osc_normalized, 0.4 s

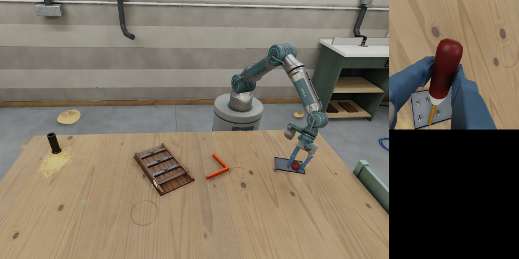R 683 61 840, 19 -37 -91, -63 -75 17, 32. Base. Camera 1516 -536 1654, -82 12 -56, 13 99 3

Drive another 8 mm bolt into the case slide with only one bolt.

[-0.005, -0.003, 0.008, -0.139, 0.086, -0.091, 0.48, 0.000, 0.000, 0.000]
